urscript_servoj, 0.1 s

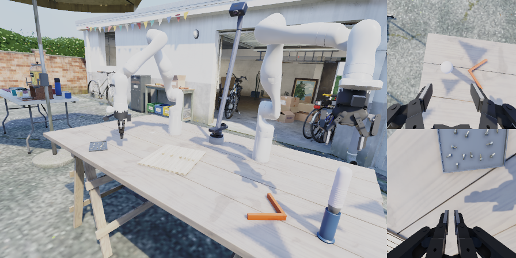R joints 14 36 23 105 -20 43 -16, 504 -342 84, 0 0 -100, -58 -81 0, 11. L joints -4 32 72 89 -50 75 -106, 460 672 297, 34 5 -94, 14 -99 0, 71. Camera 1170 656 466, -78 -57 -27, -60 80 6
servoj([0.2452, 0.6268, 0.4033, 1.8391, -0.3453, 0.7476, -0.2737]) # right
rq_move(222) # right
servoj([-0.0700, 0.5582, 1.2500, 1.5605, -0.8714, 1.3068, -1.8454]) # left
rq_move(44) # left

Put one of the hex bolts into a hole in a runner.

servoj([0.1092, 0.6527, 0.3724, 1.7673, -0.3183, 0.7836, -0.1104]) # right
rq_move(230) # right
